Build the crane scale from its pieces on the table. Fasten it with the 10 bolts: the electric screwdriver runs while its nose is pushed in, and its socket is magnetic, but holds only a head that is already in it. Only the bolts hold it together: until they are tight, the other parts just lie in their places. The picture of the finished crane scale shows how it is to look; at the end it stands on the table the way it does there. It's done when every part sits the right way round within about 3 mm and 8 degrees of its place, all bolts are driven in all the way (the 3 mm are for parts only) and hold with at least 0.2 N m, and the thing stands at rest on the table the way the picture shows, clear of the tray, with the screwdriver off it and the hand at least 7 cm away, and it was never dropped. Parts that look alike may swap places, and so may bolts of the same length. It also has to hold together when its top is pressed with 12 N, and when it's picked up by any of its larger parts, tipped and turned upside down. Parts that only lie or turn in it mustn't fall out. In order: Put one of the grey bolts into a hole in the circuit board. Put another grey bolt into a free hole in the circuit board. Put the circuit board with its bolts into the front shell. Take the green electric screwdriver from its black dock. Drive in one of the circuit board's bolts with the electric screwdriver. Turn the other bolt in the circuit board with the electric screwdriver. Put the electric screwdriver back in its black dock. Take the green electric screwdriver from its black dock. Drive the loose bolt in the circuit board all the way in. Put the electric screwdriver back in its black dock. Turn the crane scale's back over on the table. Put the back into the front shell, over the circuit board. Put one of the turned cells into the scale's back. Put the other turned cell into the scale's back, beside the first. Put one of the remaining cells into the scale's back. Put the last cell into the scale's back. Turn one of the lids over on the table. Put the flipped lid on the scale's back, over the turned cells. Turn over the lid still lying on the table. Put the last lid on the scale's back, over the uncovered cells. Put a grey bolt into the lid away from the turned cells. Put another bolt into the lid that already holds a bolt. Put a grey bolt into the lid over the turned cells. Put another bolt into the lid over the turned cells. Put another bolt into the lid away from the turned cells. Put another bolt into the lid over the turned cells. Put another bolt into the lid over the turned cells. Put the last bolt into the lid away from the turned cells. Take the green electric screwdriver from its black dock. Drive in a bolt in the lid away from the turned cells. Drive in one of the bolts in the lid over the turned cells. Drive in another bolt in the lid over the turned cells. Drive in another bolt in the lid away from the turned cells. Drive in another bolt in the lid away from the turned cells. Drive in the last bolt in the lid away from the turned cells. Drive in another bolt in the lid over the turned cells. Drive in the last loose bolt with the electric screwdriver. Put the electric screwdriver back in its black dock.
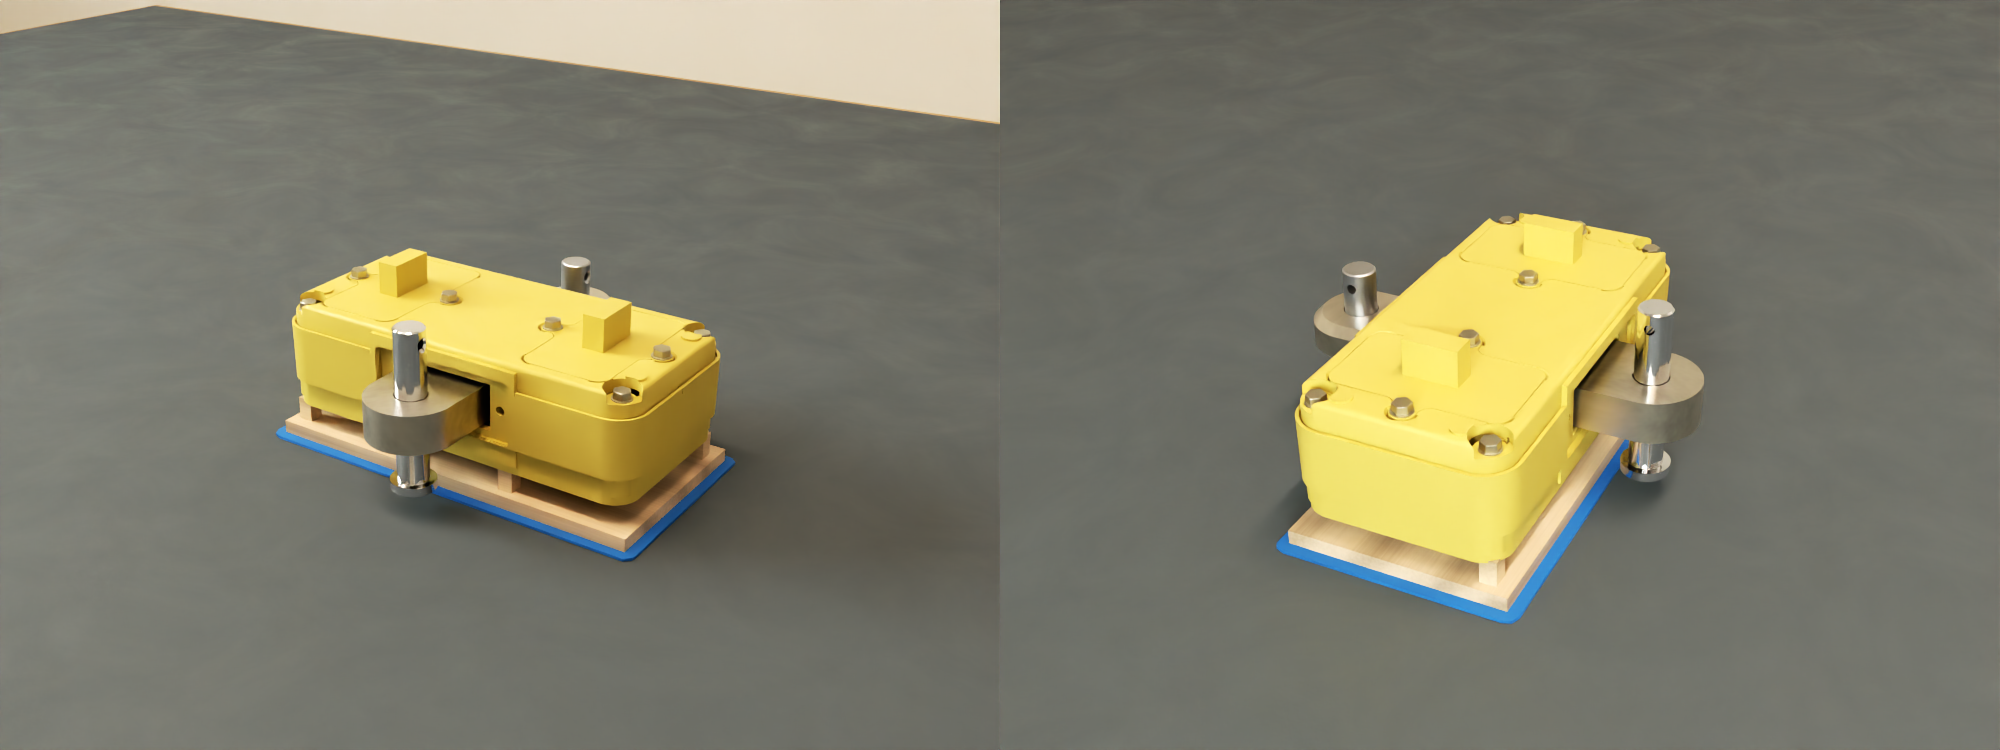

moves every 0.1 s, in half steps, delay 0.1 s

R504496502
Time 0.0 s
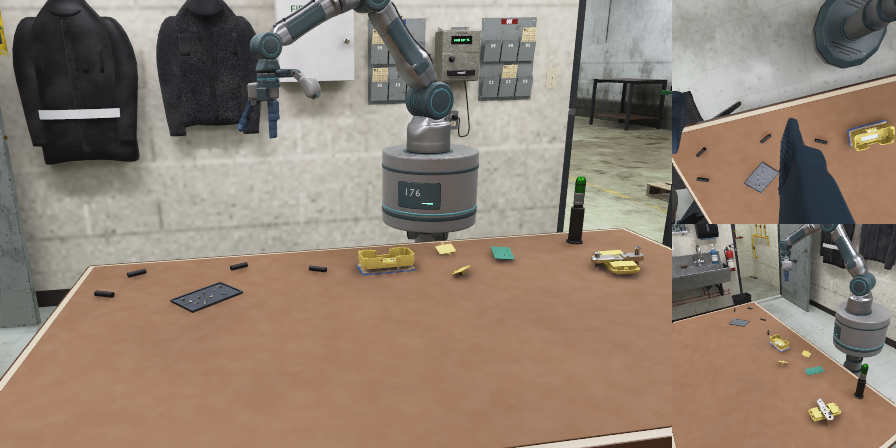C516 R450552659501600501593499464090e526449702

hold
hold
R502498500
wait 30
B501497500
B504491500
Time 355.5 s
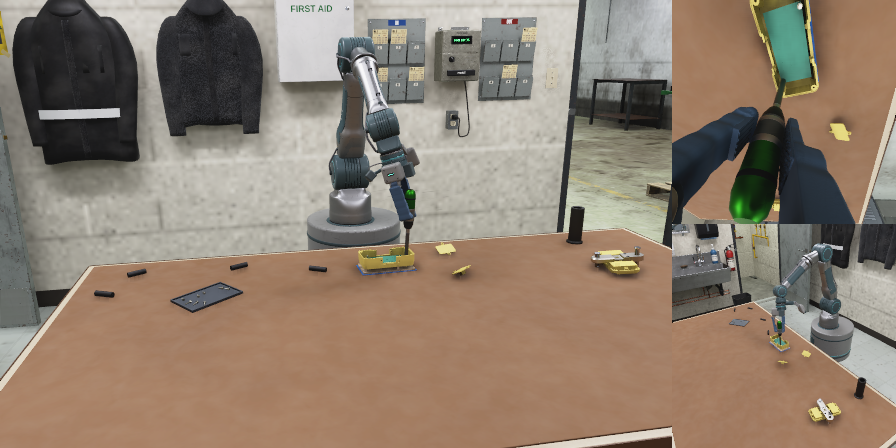C516 R547602608528596491532500595029e514494696

hold
hold
hold
hold
R498500504
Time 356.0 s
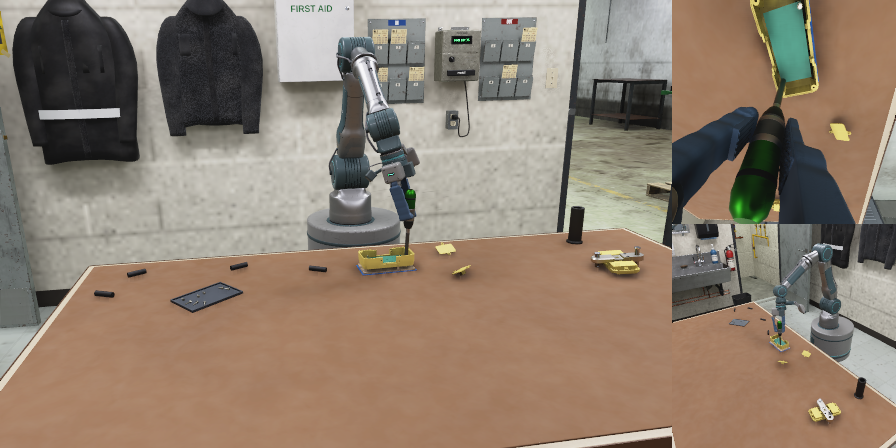C516 R547602608528596491532500595029e514494696

R498496504
R496484504
R498474504
R498476504
R498488502
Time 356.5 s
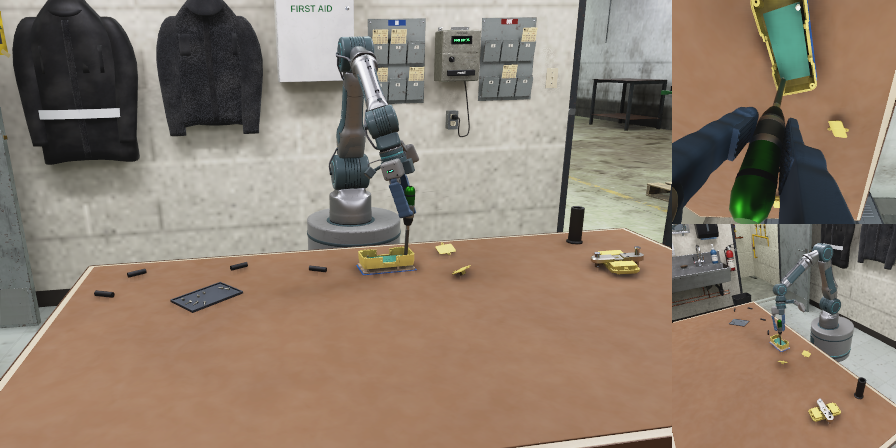C516 R547599608528595491532499595029e513494697

hold
hold
hold
hold
R500494504
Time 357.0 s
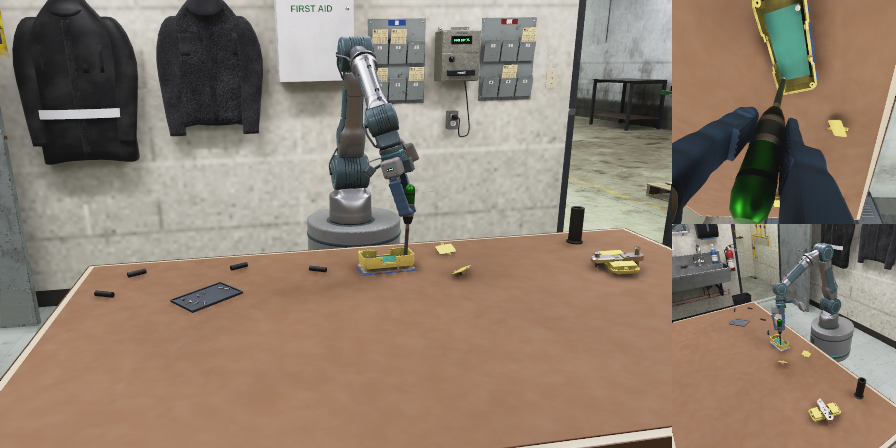C516 R547599608528595491532499595029e513493697

R498486504
R496476504
R490468503500502500500
R478466507500510500500
R457472510500518500500
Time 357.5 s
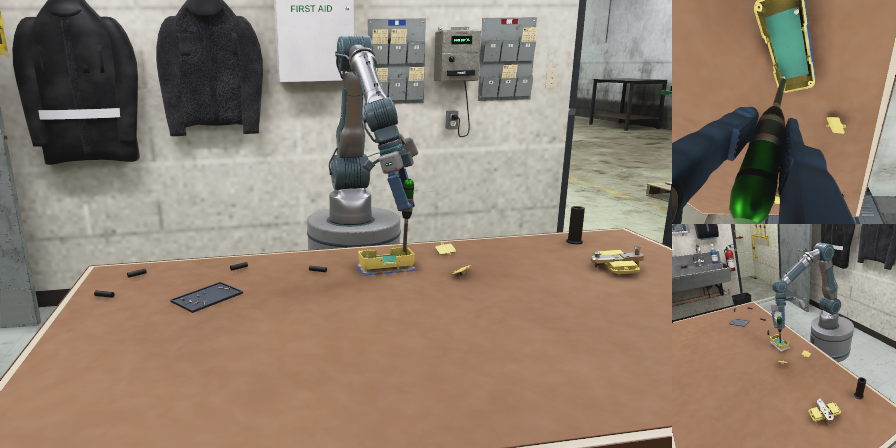C516 R545594608528596491533499594029e513493699

R439482515498526500500
R425490518500530502500
R423494520500532502500
R427500516500532502500
R437502513500528500500
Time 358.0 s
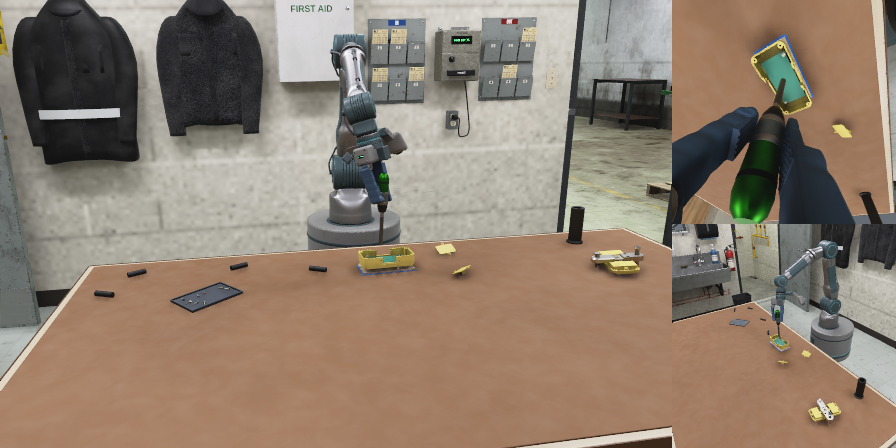C516 R529591612525595484556499583029e509491709

R455500510500520500500
R476498507500512502500
R490496503
R498496502
hold
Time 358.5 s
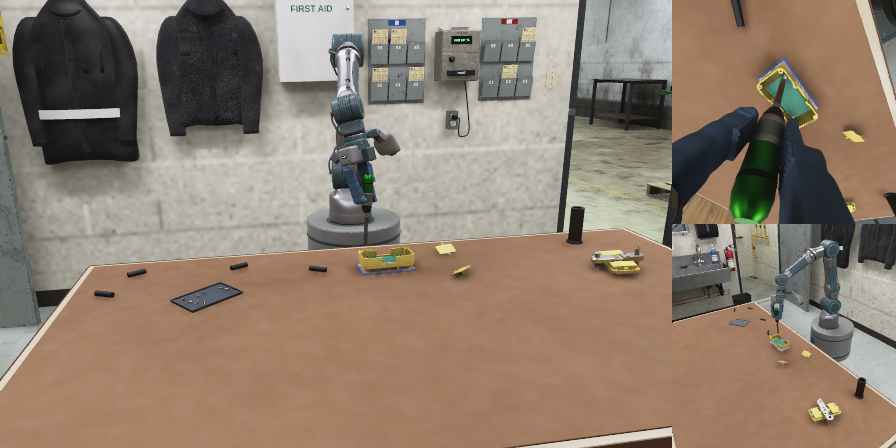C516 R521592613522596481566500575029e508490712

hold
hold
hold
hold
hold
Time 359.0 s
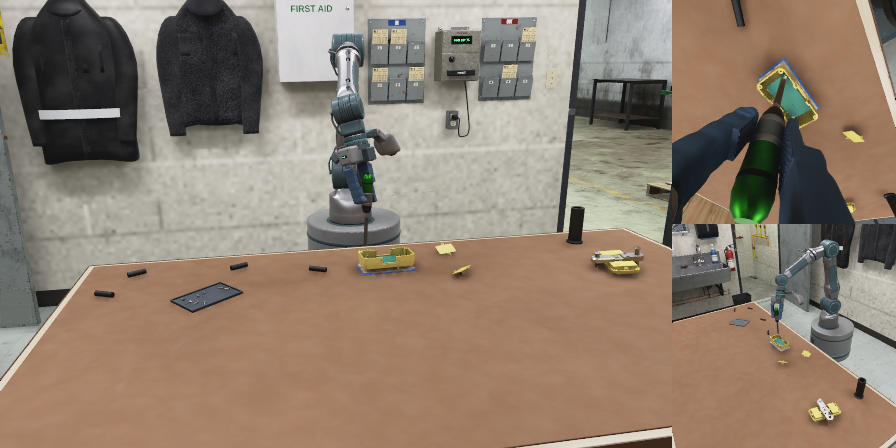C516 R521592613522596481566500575029e508490712

hold
hold
hold
hold
hold
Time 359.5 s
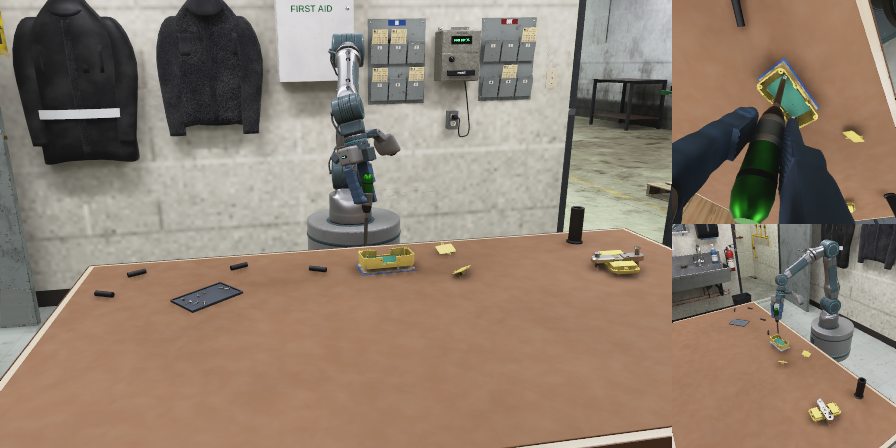C516 R521592613522596481566500575029e508490712

hold
R500498502
R502502504
R504506504
R502508502
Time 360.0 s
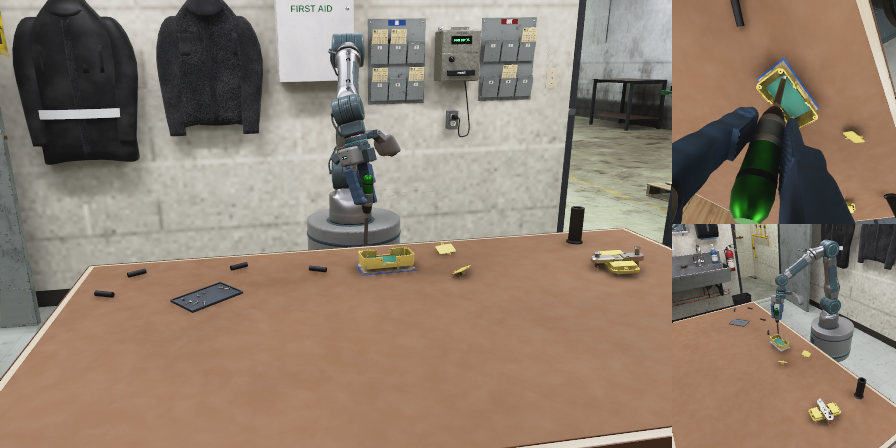C516 R521592613522596481566500575029e508490712

R502506502
R502506502
R502506502
R502506502
R502506502
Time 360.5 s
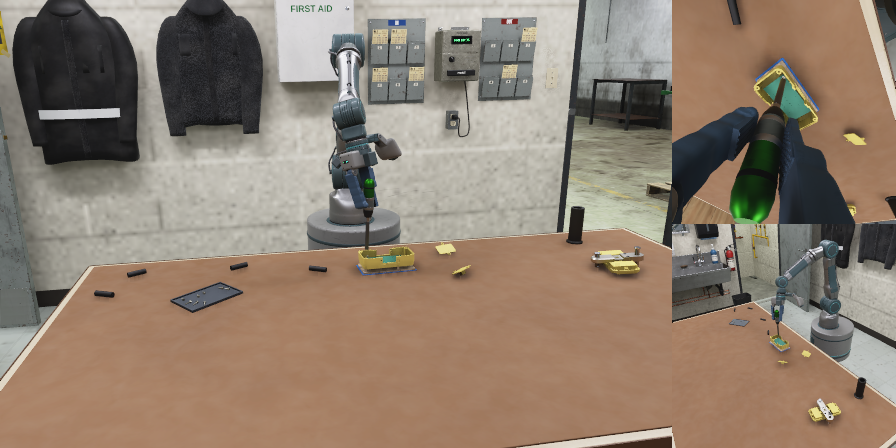C516 R522595613522596481566500575029e508491711

R502508502
R502508502
R502508502
R502506502
R500504502
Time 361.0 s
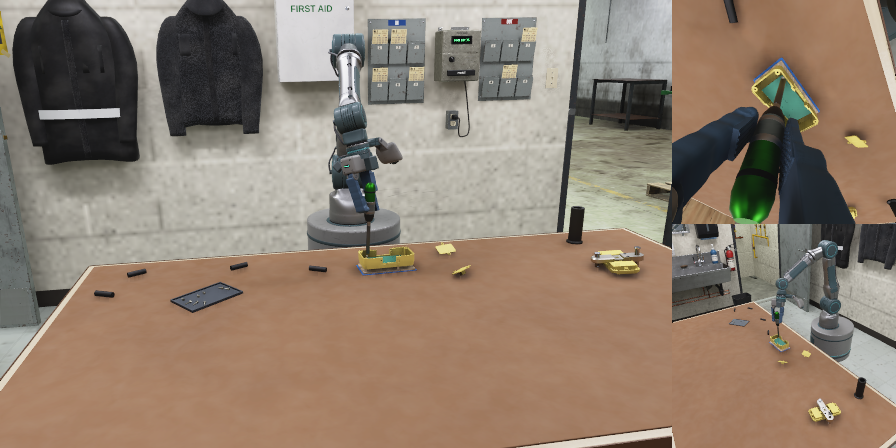C516 R522598613522596481566500575029e508491709

R500502502
R500500502
R500500502
R500500502
R500502502
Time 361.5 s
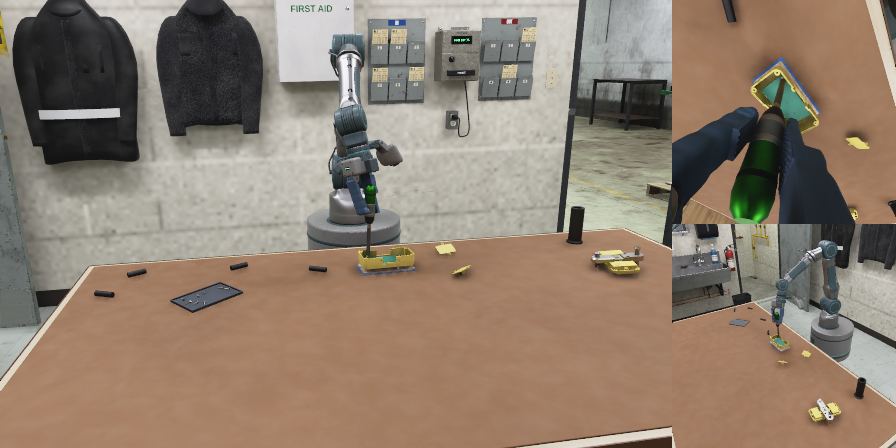C516 R522600613522596481566500575029e508491709

R500502502
R500496502
hold
hold
hold
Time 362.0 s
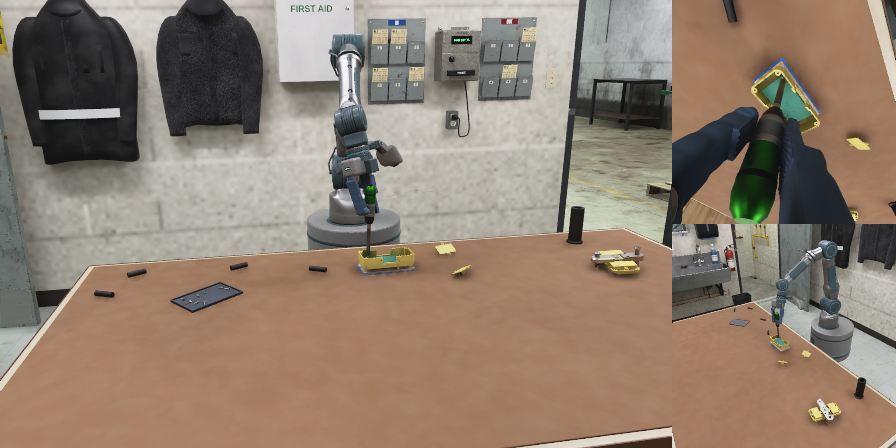C516 R522600613522596480566500575029e508491709

hold
hold
hold
R500498502
hold
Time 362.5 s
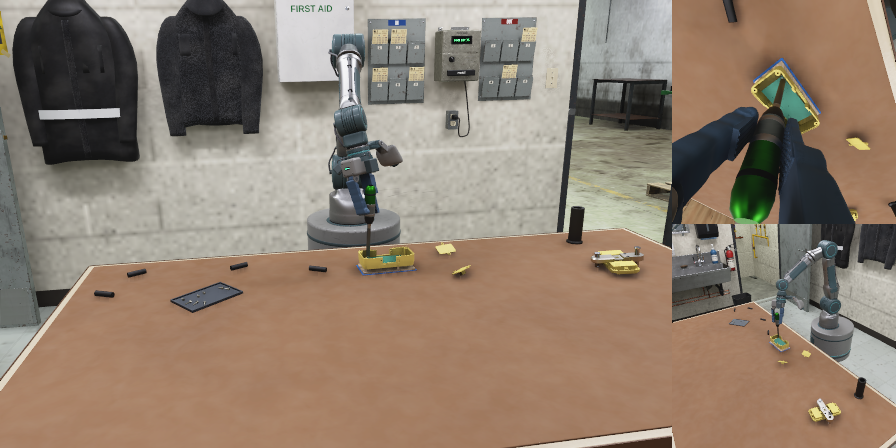C516 R522600613522596481566500575029e508491709

R498498502
hold
R496500502
hold
R496498502
